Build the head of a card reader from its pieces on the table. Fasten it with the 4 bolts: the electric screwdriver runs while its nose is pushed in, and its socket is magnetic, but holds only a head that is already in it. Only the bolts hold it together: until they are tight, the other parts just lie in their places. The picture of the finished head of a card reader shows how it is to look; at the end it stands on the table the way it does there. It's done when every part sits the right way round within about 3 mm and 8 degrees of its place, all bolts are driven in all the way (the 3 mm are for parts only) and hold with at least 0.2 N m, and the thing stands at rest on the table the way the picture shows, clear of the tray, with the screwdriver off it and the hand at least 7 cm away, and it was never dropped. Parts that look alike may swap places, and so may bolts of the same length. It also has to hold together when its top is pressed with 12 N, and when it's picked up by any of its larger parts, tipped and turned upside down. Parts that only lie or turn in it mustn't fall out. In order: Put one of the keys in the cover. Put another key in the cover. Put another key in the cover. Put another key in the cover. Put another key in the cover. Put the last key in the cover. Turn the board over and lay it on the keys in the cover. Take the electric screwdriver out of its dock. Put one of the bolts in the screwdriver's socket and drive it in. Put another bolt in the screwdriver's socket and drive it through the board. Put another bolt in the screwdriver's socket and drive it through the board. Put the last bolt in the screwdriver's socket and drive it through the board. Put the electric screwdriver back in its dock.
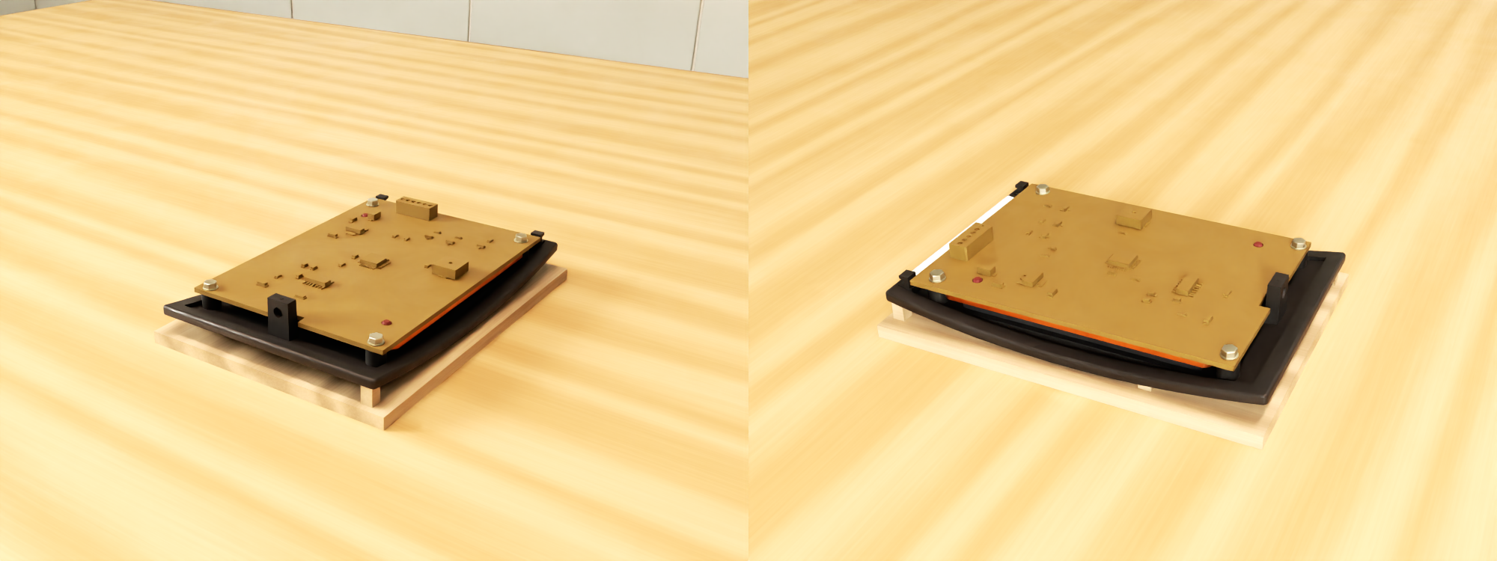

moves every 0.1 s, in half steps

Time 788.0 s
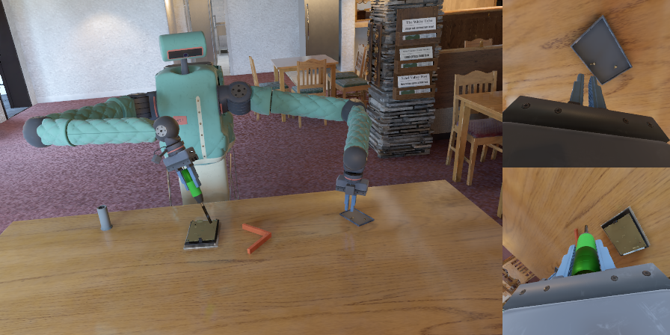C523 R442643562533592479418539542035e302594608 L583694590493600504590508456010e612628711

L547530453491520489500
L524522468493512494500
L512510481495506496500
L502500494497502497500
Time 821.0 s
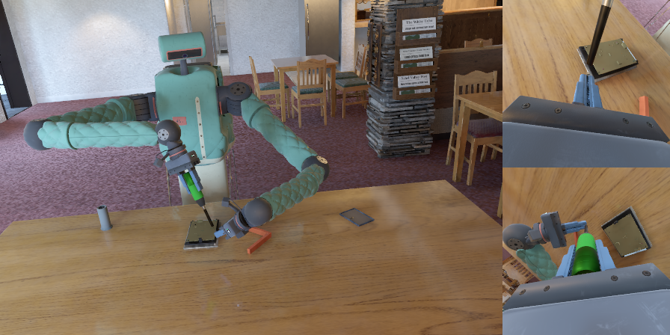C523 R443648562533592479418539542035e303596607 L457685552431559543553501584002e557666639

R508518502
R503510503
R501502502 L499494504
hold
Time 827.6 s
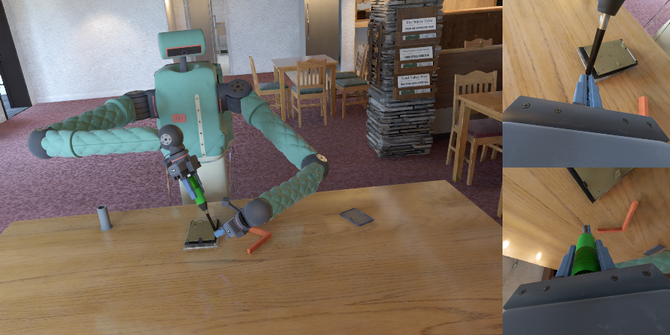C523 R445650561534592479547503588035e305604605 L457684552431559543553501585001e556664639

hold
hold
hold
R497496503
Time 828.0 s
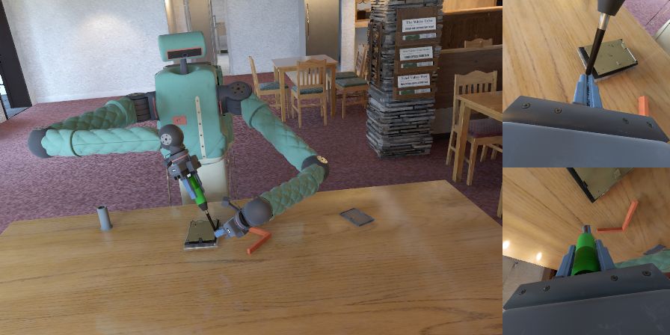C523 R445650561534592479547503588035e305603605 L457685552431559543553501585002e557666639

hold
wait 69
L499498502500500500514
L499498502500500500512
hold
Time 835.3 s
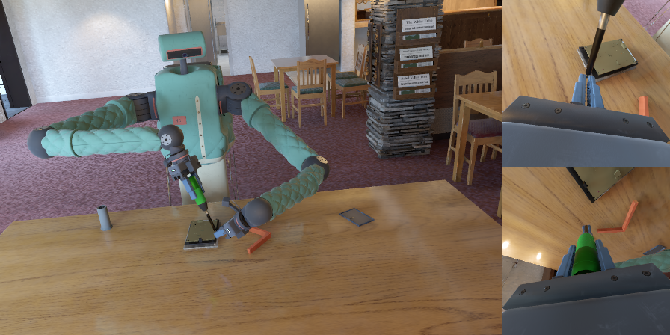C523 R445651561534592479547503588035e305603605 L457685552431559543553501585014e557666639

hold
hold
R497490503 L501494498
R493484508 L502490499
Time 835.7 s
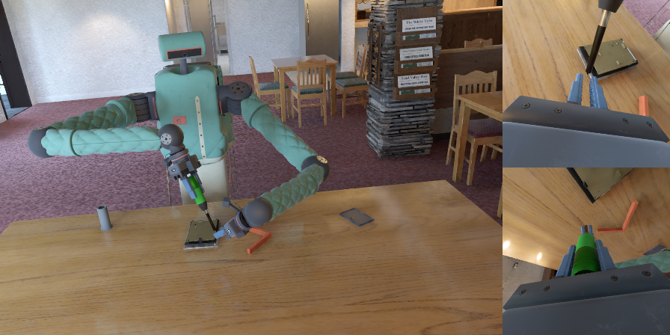C523 R445650561533592479547503588035e305603605 L458685552431559543553501585014e556666639

R486478521501500502500 L500484508499502498500
R478476537504500507500 L493480523499504498496
R473478555509500513500 L476484545497506497500
R471486571512500516500 L460494565497508495500
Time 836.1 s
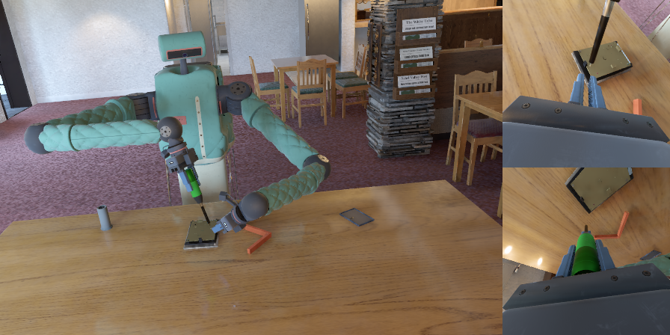C523 R441646570527595483547503588035e303599606 L455682559434561544556501583009e558665640

R468496580513500519500 L448506576497508495500e500512506
R465504582513500520500 L443512579497508495500
R465508582513500520500e504484499 L443518581495510494500
R468512580513500520500 L443522579495510494503
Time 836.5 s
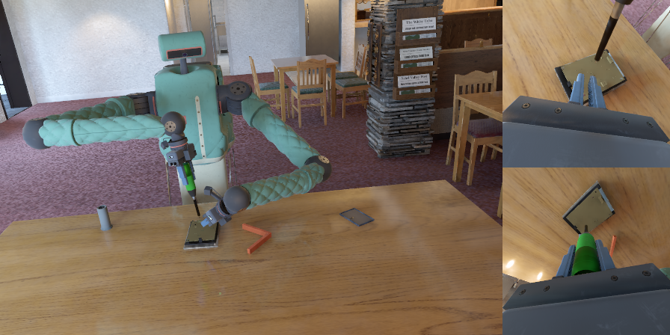C523 R434648587513599492547501588035e302595607 L443685575440565546562501579009e560668643

R470520579513500520500 L451528575497510497503
R475532572511500518500 L457534567499508498503
R483536551509500513500 L471526541499506498496
R487536530506500508500 L483518522499504498500
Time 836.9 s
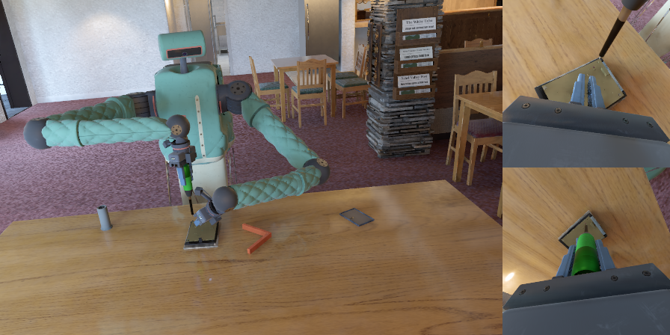C523 R430656600501600499547500589035e303595607 L435692587444567549566501575007e558672645

R492530514 L493508510
R496516505
hold
R499496504
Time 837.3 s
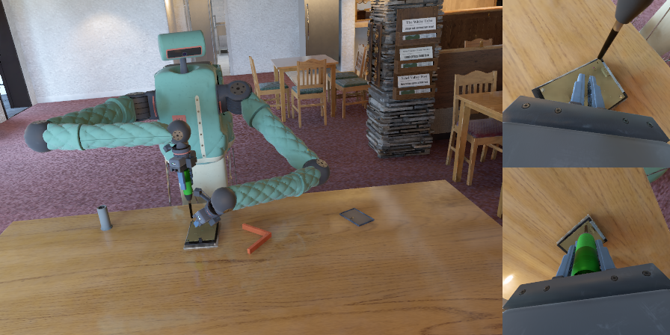C523 R429659600500600500547500588035e303598606 L435693587444567549566501575007e558672645

hold
hold
hold
hold
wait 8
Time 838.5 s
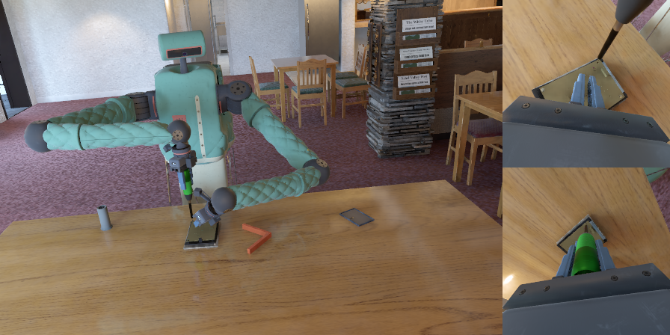C523 R429659600500600500547500589035e303598606 L435693587444567549566501575007e558672645

hold
hold
hold
hold
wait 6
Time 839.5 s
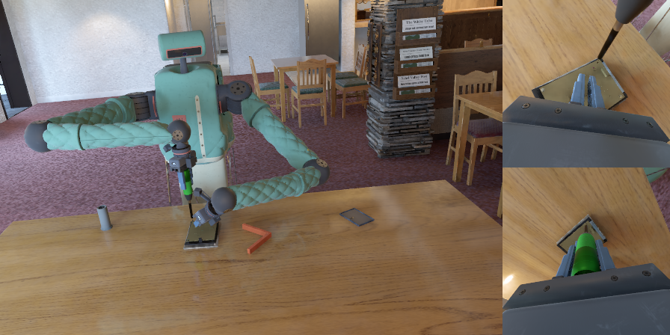C523 R429659600500600500547500588035e303598606 L435693587444567549566501575007e558672645

hold
hold
hold
hold
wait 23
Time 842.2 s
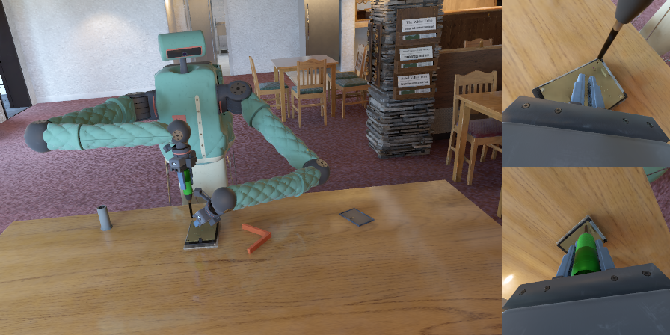C523 R429659600500600500547500589035e303598606 L435693587444567549566501575007e558672645

hold
hold
hold
hold
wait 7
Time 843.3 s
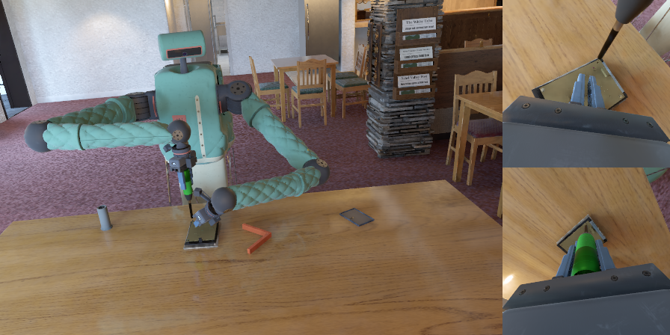C523 R429659600500600500547500588035e303598606 L435693587444567549566501575007e558672645

hold
hold
hold
hold
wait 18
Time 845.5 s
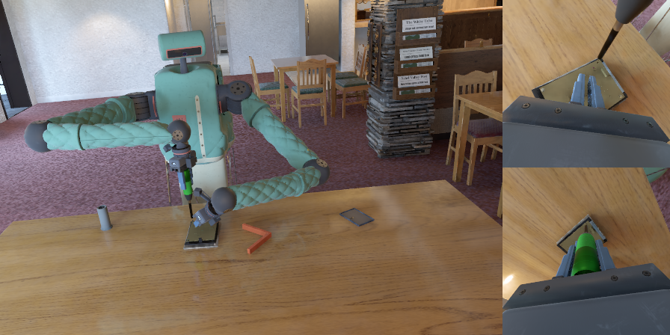C523 R429659600500600500547500589035e303598606 L435693587444567549566501575007e558672645

hold
hold
hold
hold
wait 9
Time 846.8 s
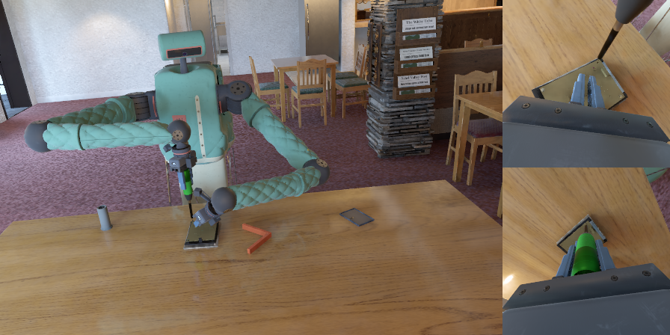C523 R429659600500600500547500588035e303598606 L435693587444567549566501575007e558672645

hold
hold
hold
hold
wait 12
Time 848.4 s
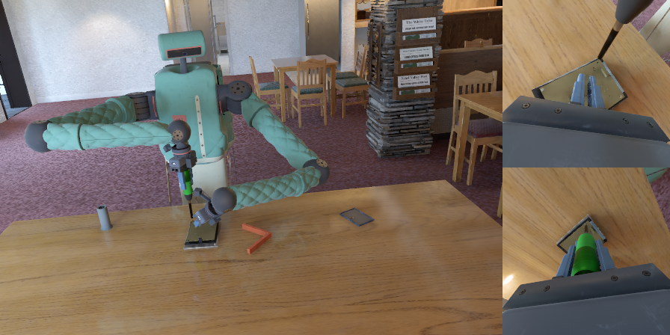C523 R429659600500600500547500588035e303598606 L435693587444567549566501575007e558672645

hold
hold
hold
hold
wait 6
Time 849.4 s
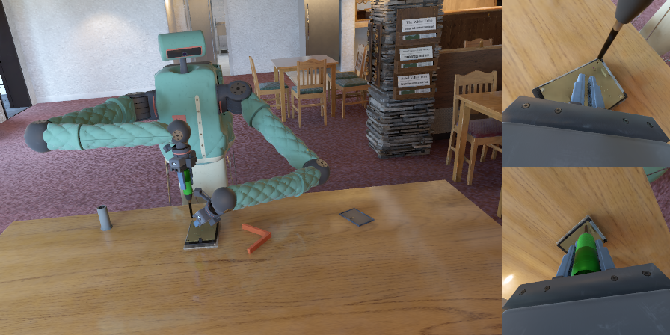C523 R429659600500600500547500589035e303598606 L435693587444567549566501575007e558672645

hold
hold
hold
hold
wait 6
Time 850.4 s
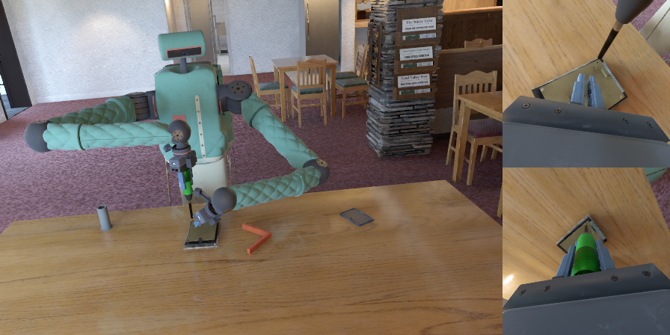C523 R429659600500600500547500589035e303598606 L435693587444567549566501575007e558672645

hold
hold
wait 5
R499498504
R500502506
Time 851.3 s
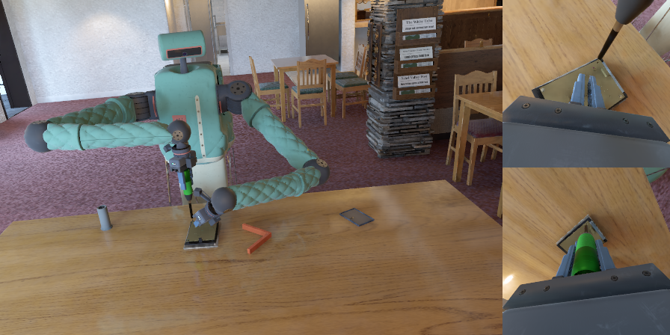C523 R429660601500600500547500588035e303598606 L435693587444567549566501575007e558672645

R500508508
R498510506
R497510503
R498506501
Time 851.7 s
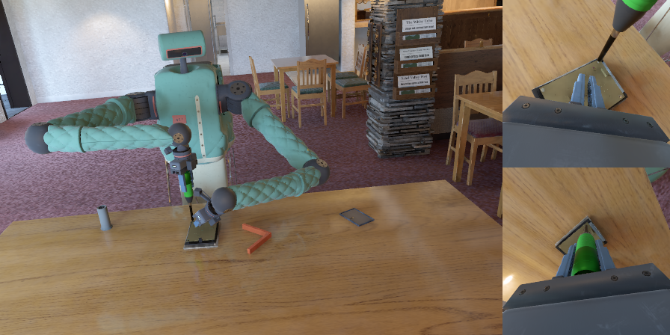C523 R429663601500600500547500588035e303599606 L435693587444567549566501575007e558672645

R498502499
hold
hold
R501496502
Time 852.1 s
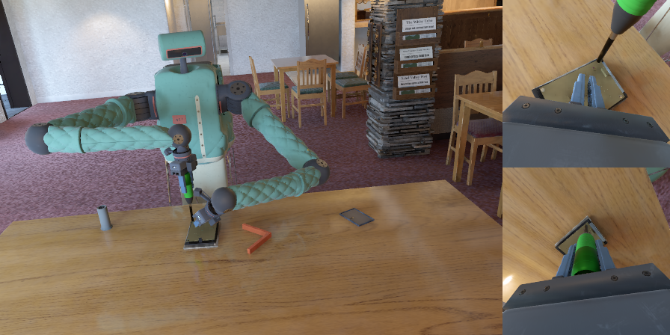C523 R429663601500600500547500588035e303600606 L435693587444567549566501575007e558672645

R501496504
R500496506
R498494506
R494494505
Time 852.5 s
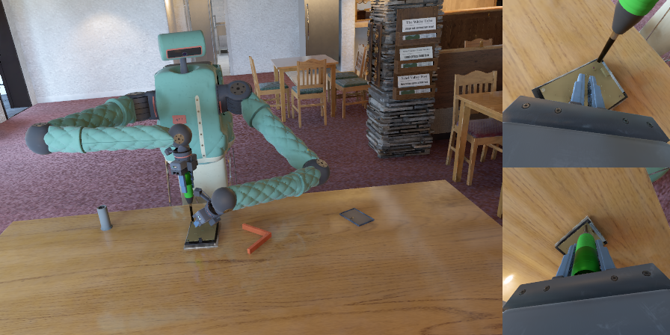C523 R429663602500600499547501588035e304600606 L435693587444567549566501575007e558672645

R495496503
R496496501
R496496499
R501496498
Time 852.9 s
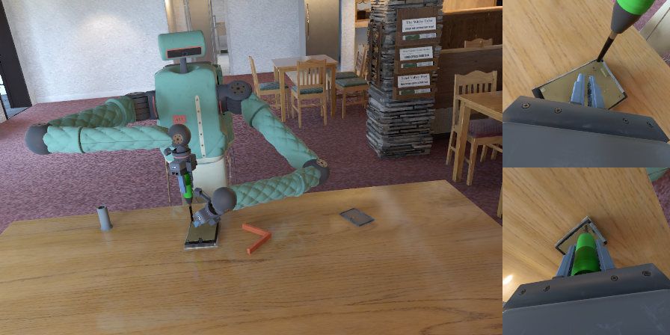C523 R429663601501600500546500589035e303600606 L435693587444567549566501575007e558672645

hold
R499496502
R499498504
hold
